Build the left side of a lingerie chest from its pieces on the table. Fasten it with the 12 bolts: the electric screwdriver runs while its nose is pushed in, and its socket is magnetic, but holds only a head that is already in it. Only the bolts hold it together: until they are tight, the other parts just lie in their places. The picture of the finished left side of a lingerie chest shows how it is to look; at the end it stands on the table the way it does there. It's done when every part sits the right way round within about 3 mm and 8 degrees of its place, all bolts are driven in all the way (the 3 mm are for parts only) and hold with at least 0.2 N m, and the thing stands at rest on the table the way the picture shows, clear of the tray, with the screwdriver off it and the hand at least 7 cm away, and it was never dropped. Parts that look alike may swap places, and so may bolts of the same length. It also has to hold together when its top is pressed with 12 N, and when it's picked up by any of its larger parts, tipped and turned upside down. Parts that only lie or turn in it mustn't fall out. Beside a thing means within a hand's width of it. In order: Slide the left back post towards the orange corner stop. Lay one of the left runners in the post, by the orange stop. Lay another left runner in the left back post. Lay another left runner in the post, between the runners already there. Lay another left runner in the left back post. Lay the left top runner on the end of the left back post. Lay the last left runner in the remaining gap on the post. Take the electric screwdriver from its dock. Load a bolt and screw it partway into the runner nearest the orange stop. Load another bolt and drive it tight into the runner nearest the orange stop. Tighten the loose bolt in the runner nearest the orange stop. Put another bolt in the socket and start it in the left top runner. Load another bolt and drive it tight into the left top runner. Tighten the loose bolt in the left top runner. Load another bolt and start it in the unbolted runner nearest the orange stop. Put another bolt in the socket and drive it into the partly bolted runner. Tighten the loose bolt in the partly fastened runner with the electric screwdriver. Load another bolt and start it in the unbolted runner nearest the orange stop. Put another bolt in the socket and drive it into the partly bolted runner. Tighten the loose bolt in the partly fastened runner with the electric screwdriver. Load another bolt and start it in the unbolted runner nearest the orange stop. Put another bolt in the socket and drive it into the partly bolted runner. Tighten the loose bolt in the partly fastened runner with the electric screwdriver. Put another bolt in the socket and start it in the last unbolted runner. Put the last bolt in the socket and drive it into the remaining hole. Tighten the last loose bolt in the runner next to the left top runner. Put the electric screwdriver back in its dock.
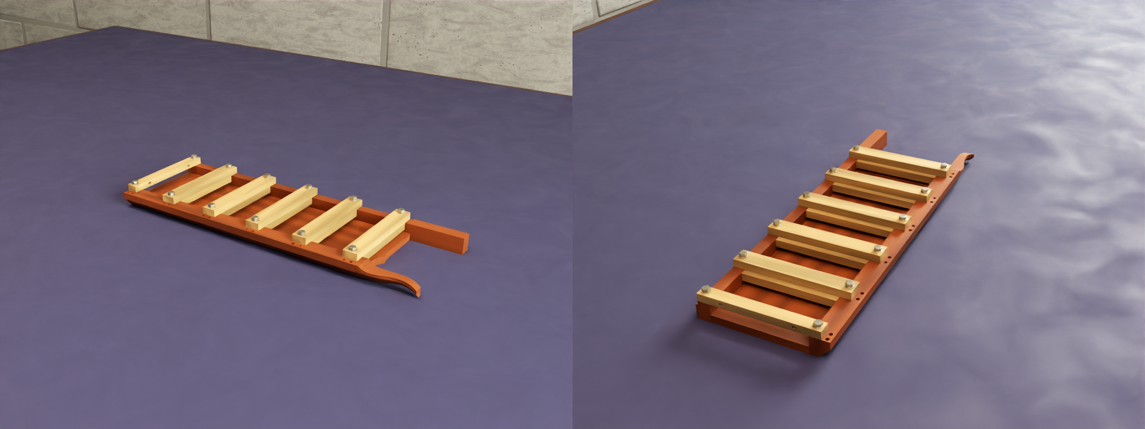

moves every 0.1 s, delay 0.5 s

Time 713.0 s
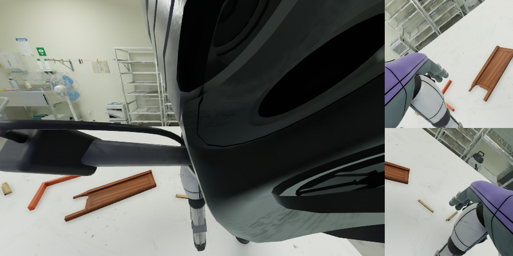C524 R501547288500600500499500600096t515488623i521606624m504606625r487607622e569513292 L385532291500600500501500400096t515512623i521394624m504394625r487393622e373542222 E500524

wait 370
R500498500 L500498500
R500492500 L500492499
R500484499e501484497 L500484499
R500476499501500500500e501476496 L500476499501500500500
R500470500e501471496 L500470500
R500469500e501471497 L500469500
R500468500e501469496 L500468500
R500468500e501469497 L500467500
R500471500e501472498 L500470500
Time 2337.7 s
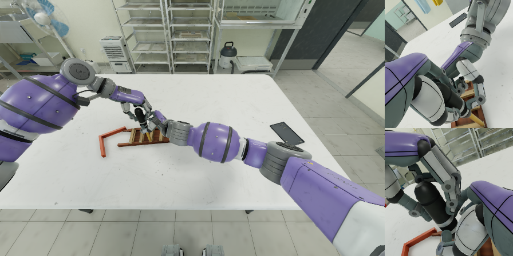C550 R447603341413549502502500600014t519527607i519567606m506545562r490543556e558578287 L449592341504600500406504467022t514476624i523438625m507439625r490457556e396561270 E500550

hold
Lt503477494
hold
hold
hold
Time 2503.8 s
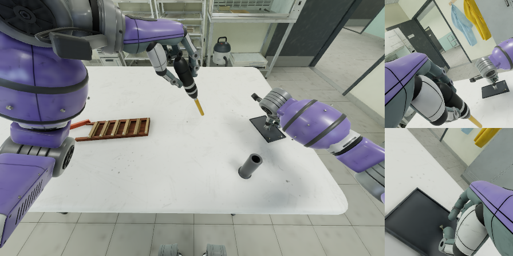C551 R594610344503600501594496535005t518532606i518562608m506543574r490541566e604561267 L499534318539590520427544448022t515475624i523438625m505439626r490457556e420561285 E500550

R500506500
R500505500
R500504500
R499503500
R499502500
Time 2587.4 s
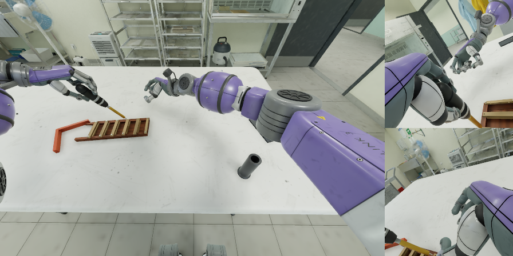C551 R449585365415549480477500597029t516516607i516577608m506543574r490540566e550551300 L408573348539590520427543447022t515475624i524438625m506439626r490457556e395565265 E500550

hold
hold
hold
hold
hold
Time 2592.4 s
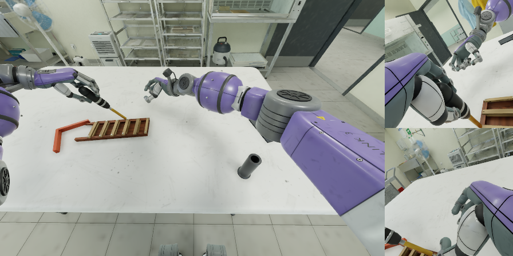C551 R449585365415549480477500597029t516516607i516577608m506543574r490540566e550551300 L408575349539590520427543447022t515475624i524438625m506439626r490457556e396565266 E500550

hold
hold
hold
hold
hold
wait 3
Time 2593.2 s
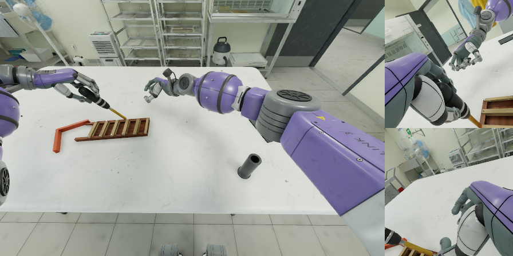C551 R449585365415548480477500597029t516516607i516577608m506543574r490540566e550551300 L408575349539590520427543447022t515475624i524438625m506439626r490457556e396565266 E500550

hold
hold
hold
hold
hold
Li498511496
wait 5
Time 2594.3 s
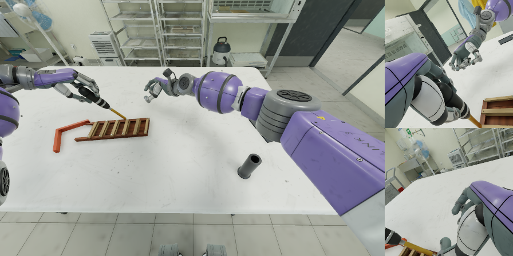C551 R449585365415548480477500597029t516516607i516577608m506543574r490540566e550551300 L408575349539590520427543447022t515475624i524438625m506439626r490457556e396565266 E500550

hold
hold
hold
hold
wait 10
L503498501500500501500
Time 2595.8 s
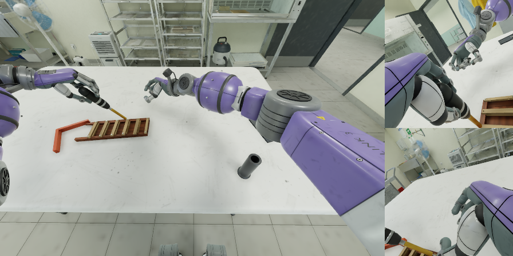C551 R449585365415548480477500597029t516516607i516577608m506543574r490540566e550551300 L408575349539590520427543447022t515476624i524438625m506439625r490457556e396565266 E500550

L509496506497500505500
L515494511494500509500
L518494514492500511500m500510496
L518496514492500511500i498510497
L518497513492500511500
L517497512493500511500t502478494
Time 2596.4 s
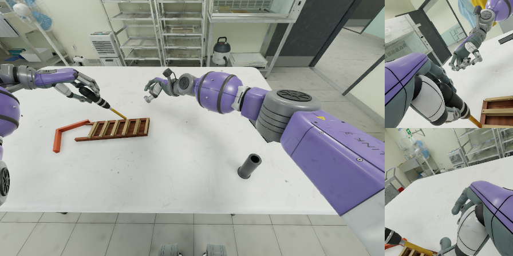C551 R449585365415549480477500597029t516516607i516577608m506543574r490540566e550551300 L409575350537591519426541446022t515476624i524438625m506439625r490457556e396565267 E500550

L518498513493500511500
L516499511493500510500i499511496
L510499507496500506500
hold
Li498510496m499511495
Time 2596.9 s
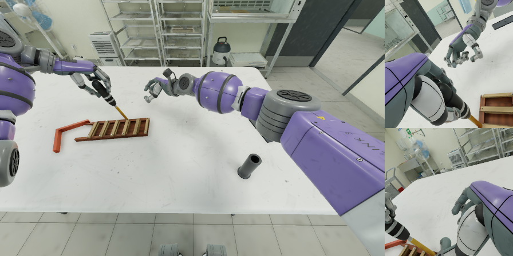C551 R449585365415549480477500597029t516516607i516577608m506543574r490540566e550551300 L417573356520598506421520442022t515475624i523438625m506439626r490457556e400559275 E500550

hold
hold
hold
hold
hold
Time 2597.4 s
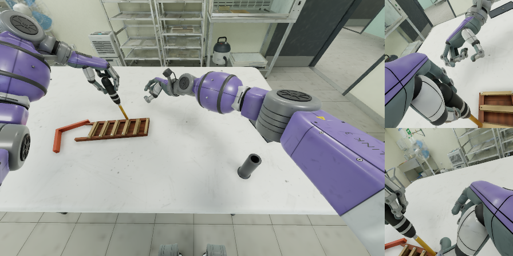C551 R449585365415549480477500597029t516516607i516577608m506543574r490540566e549551300 L421573359509600499419506441021t515475624i524438625m506439626r490457556e405554281 E500550

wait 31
L499499500
L499498500
L499497499
Li498510497
L500500500
L500503500
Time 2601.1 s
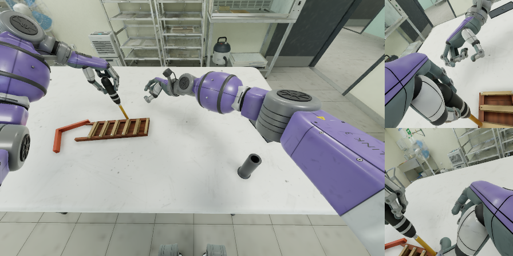C551 R449585365415548480477500597029t516516607i516577608m506543574r490540566e550551300 L421573359509600499419507441021t515475624i524438625m505439626r490457556e405554281 E500550

hold
L500501500
hold
hold
hold
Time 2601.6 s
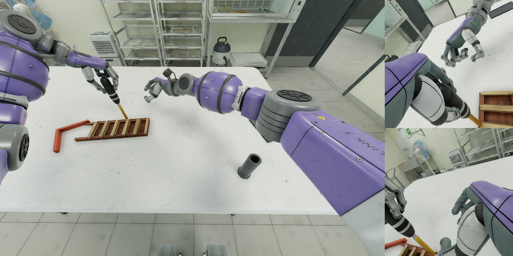C551 R449585365415548480477500597029t516516607i516577608m506543574r490540566e550551300 L421573359509600499419507441022t515475624i524438625m505439626r490457556e404554281 E500550

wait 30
L500501500
L499502500
hold
L500503500
hold
L500503500
hold
hold
hold
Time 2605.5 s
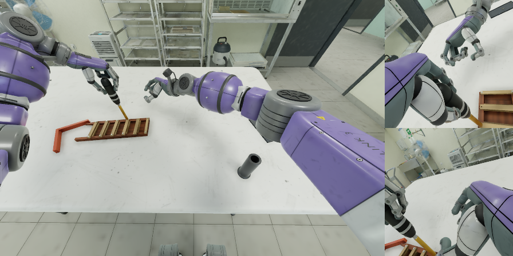C551 R449585365415548480477500597029t516516607i516577608m506543574r490540566e549551300 L421574359509600499419507441021t515475624i524438625m505439625r490457556e404555281 E500550

L500502500
L500499500t501478493
L500498500
hold
Lt501478494m501511495
hold
hold
Lm499510496
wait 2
Lm500511495
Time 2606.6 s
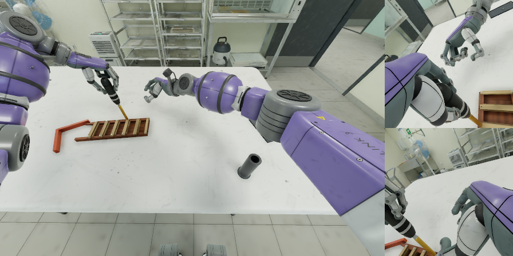C551 R449585365415548480477500597029t516516607i516577608m506543574r490540566e550551300 L421573359509600499419507441022t515475624i524438625m506439625r490457556e404555281 E500550

hold
Lt502478494
hold
hold
hold
Lt503477493
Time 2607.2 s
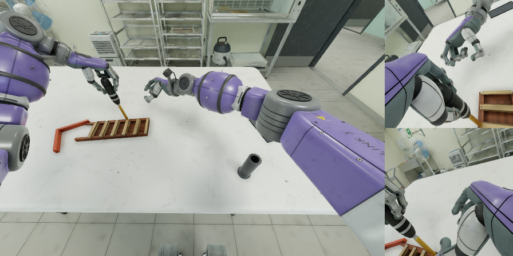C551 R449585365415548480477500597029t516516607i516577608m506543574r490540566e549551300 L421573359509600499419507441022t514476624i524438625m507439626r490457556e404555281 E500550

hold
hold
hold
hold
hold
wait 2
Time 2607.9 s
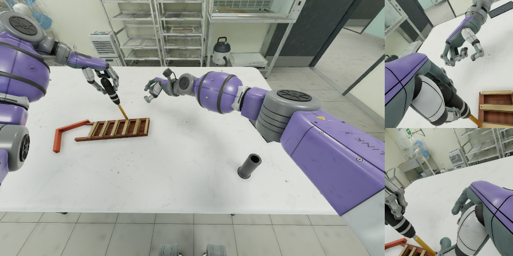C551 R449585365415548480477500597029t516516607i516577608m506543574r490540566e550551300 L421573359509600499419507441022t515476624i524438625m507439626r490457556e404555281 E500550

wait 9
Lm498511495
hold
Lm499511495
hold
Lt502478494
hold
hold
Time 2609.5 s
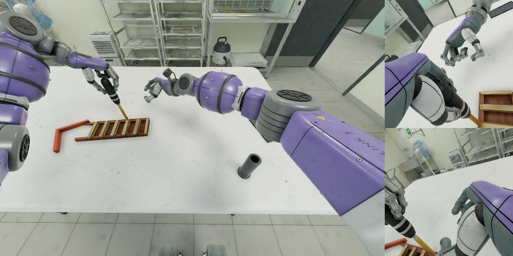C551 R449585365415548480477500597029t516516607i516577608m506543574r490540566e550551300 L421573359509600499419507441021t515475624i524438625m506439626r490457556e404555281 E500550

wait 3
L499500500
L499503500
L500504499
L500506499
L500506500
L500506501
hold
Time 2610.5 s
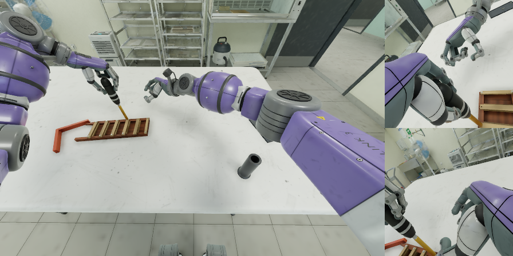C551 R449585365415548480477500597029t516516607i516577608m506543574r490540566e549551300 L420573359509600499419507441022t516476625i524438625m506439625r490457556e404555281 E500550

hold
hold
hold
L500502500
L500500500
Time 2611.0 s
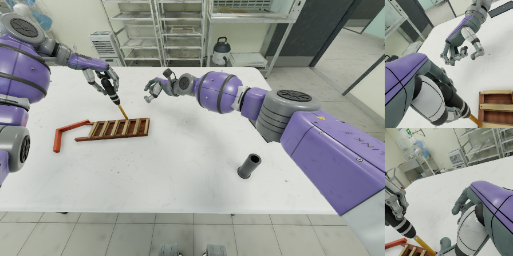C551 R449585365415548480477500597029t516516607i516577608m506543574r490540566e549551300 L421574359509600499419507441021t516476624i524438625m506439625r490457556e404555281 E500550

L500500500
L500501500
hold
hold
hold
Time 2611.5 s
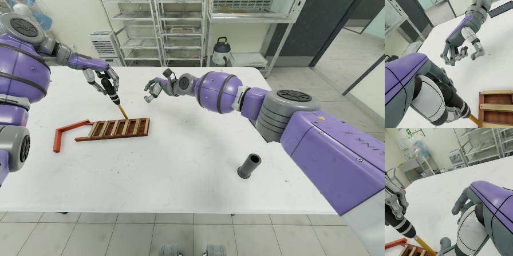C551 R449585365415548480477500597029t516516607i516577608m506543574r490540566e549551300 L421574359509600499419507441022t516476624i524438625m506439625r490457556e404555281 E500550

hold
hold
hold
hold
hold
Lt501477494
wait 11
Li498509497
hold
hold
hold
Li499510497
hold
Lt500478494
hold
hold
Li498509497
hold
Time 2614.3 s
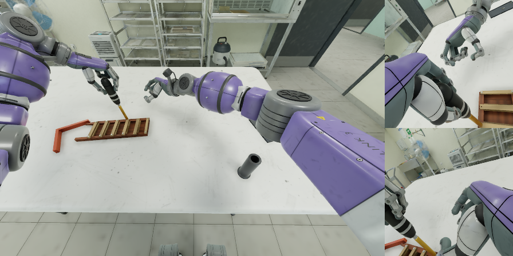C551 R449585365415548480477500597029t516516607i516577608m506543574r490540566e549551300 L421574359509600499419507441022t516475625i524438625m506439625r490457556e405555281 E500550

hold
hold
Lt502478494
R493501499
R482502498
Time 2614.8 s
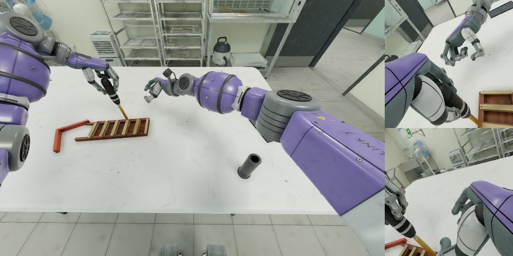C551 R449585365415548480477500597029t516516607i516577608m506543574r490540566e549551300 L421574359509600499419507441022t515475625i524438625m506439625r490457556e404555281 E500550

R470503495 L500501500
R462503494
R458503493
R459503493
R463502493
R469501495t500501499i500499499
R475500496t500502499
R481500496t500507499i501493498m500500499r500500499
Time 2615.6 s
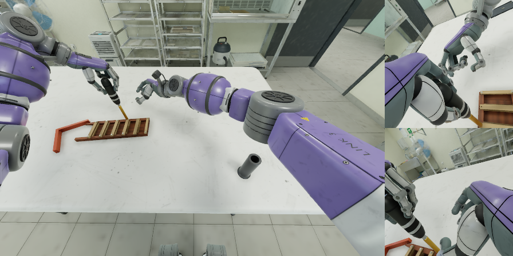C551 R436586363415548479476500597029t516516607i516577608m506543574r490540566e535552298 L421574359509600499419507441022t515475625i524438625m506439625r490457556e404555281 E500550

R489500497t501514497i502486496m501500497r500500497
Rt502520494i504481492
Rt502515495i503486495m500500497r500500497
Rt500493501i499505503m500500503r500500503
Rt499501500i499496501m500500502r500500502 Lt503478493
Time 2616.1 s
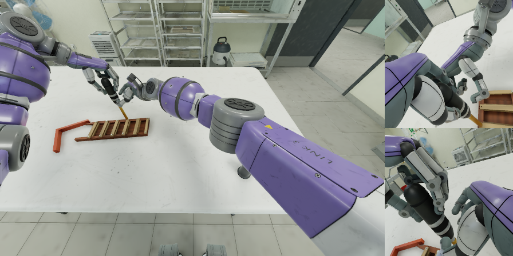C551 R420586359415548479476500597027t516518606i516576607m506543574r490540566e518552293 L421574359509600499419507441022t515475625i524438625m506439625r490457556e405555281 E500550

Rt500509497i501489497m500500499r500501499
Rt501518494i503482491m500500497r500500497
Ri503485492m500500497r500500497
R499500500500500499500t502520492i504481491m500500497r500500497
Rm500500497
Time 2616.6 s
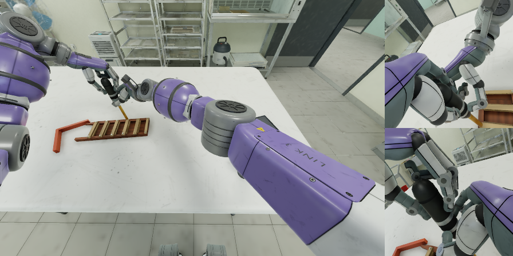C551 R418586359415548480477500597016t517524606i518567606m506543572r490540564e517552293 L421574359509600499419507441022t515475625i524438625m506439626r490457556e404555281 E500550

Rt502520491i504480490m500500497r500500497 Lt504477494
Rm500500497r500501497
Rm500500497
Rr500501498
Rm500501498r500501499
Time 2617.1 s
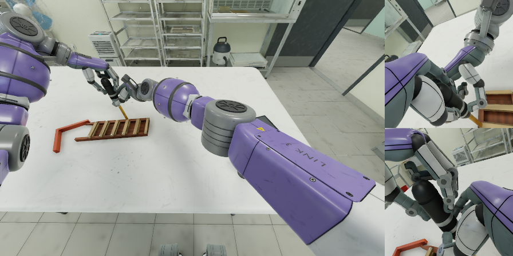C551 R418586359415549480477500597014t517525607i518565607m506543569r490540561e517552293 L421574359509600499419507441022t514476624i524438625m506439625r490457556e404555281 E500550

Rr500501499
Rr500501499
Rm500501499
Rr500501499
hold
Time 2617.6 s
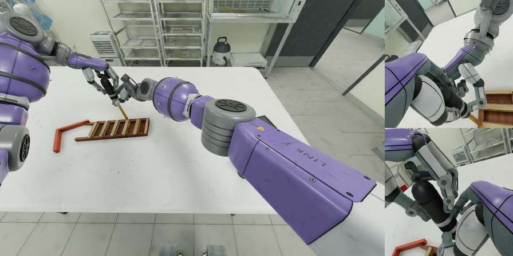C551 R418586359415549480477500597015t517525607i518565607m506545563r490543556e517552293 L420574359509600499419507441022t515476624i524438625m506439625r490457556e404555281 E500550

hold
Lt505477493
hold
hold
hold
Rt502520490 L501501500
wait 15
R500502499500500501500 L503502500500500501500
R503505499500500503500 L505504500500500503500
R503507499500500503500 L505505500500500503500
R502509499 L503505500
R500508499 L501504500
hold
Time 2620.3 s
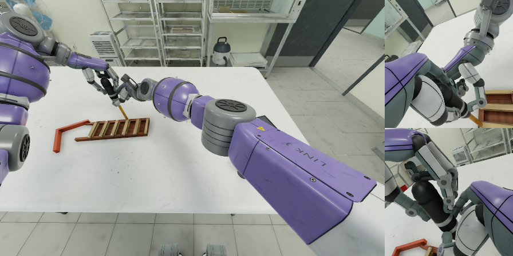C551 R418586359415549480477500597015t517525607i518565607m506545563r490543555e517552293 L420574359509600499419507441022t515476624i524438625m506439625r490457556e404555281 E500550

hold
R500507500
L500503500
R500507500
L501503500
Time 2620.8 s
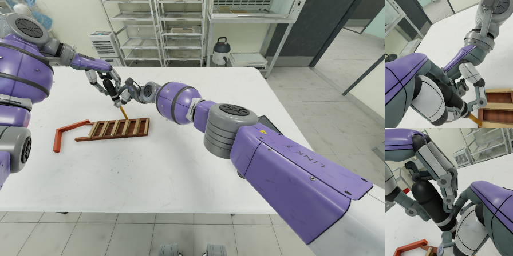C551 R419587359414546480477498597015t517526607i518565608m506545563r490543555e519555293 L422575359506600499419504441021t516476624i524438625m506439625r490457556e404556281 E500550

R499507501
L501504500
hold
R500507500
hold
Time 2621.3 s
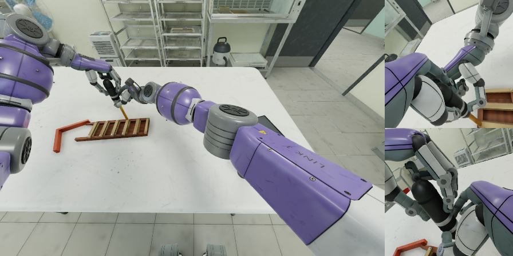C551 R419588359414546480477498597015t517526607i518565607m506545563r490543555e519555293 L422575359506600499419504441021t515475624i524438625m506439625r490457556e404556281 E500550

L501504500t506477493
hold
hold
hold
R500507500 L500504500
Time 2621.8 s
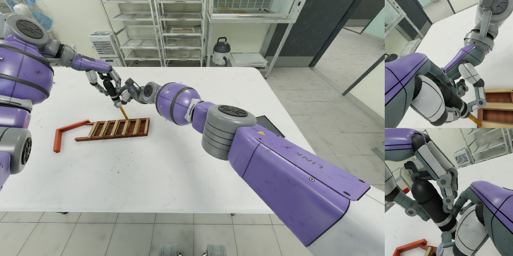C551 R419588359414546480477498597015t518525607i518565607m506545563r490543555e518555292 L422575359505600500419504441021t515476624i524438625m506439625r490457556e404556281 E500550

hold
R500507500i503480490
hold
hold
Rt500520490
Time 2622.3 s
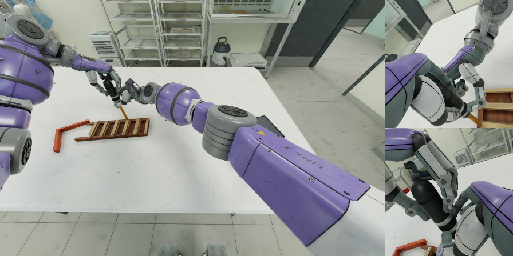C551 R419588359414546480477498597015t518525607i518565607m506545563r490543555e518555292 L422575359505600500419504441021t515476624i524438625m506439625r490457556e404556281 E500550

hold
hold
hold
hold
hold
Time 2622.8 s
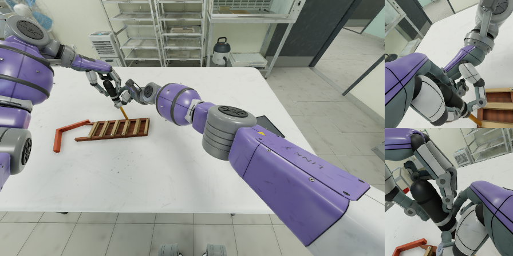C551 R419588359414546480477499597014t518525607i520565608m506545563r490543555e518555292 L422576359506600500419504441021t516476624i524438625m506439625r490457556e404556281 E500550

hold
R500504500 L501501500
R500502500 L501498500
R500501501 L501496500t504477493
R501501503i502480488 L502496499t499477494m499509496
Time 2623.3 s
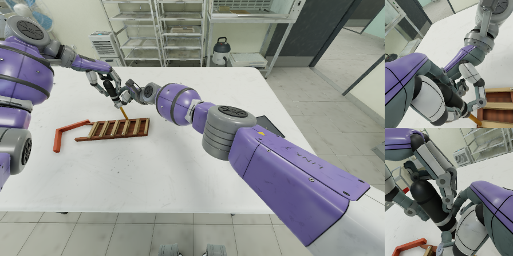C551 R419589359414546480477499597014t518526607i520565608m506545563r490543555e518555292 L422576359506600500419504441022t516476624i524438625m506439625r490457556e404556281 E500550

Rt502519491 Lm499510496
R501502502 L501498500
hold
hold
hold
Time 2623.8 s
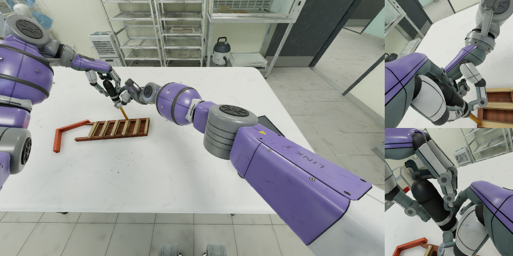C551 R419588359414547480476499597014t517526607i520565608m506545563r490543555e519555293 L422575359506600499419504441022t518475624i524438625m506440625r490457556e404556281 E500550

hold
hold
hold
hold
Lt502478493
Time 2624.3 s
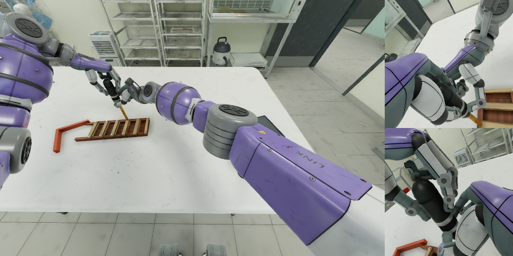C551 R419588359414546480477498597014t517526607i518565608m506545563r490543555e519555292 L422575359506600499419504441021t516475625i524437625m505439626r490457556e405556281 E500550

hold
hold
Lt501478494
hold
hold
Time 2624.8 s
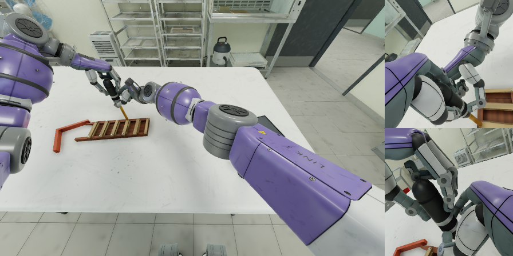C551 R419588359414546480477498597014t517526607i518565608m506545563r490543555e519555292 L422575359505600499419504441021t516475625i524437625m505439626r490457556e405556281 E500550

hold
hold
hold
hold
hold
